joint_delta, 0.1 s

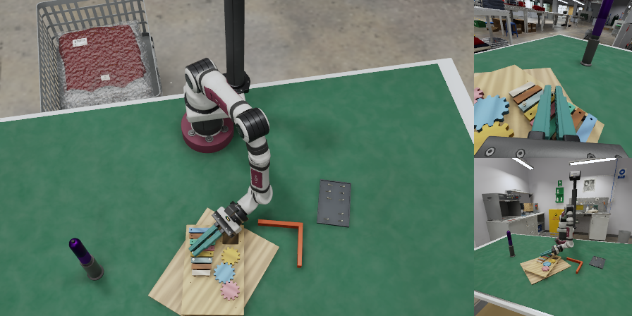R joints -20 63 113 -123 86 -32, 423 -90 54, 46 -84 -29, -87 -49 3, 6. Camera 978 -49 1504, -50 7 -87, 16 99 -1

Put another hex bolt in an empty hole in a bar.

R500507496499500503494
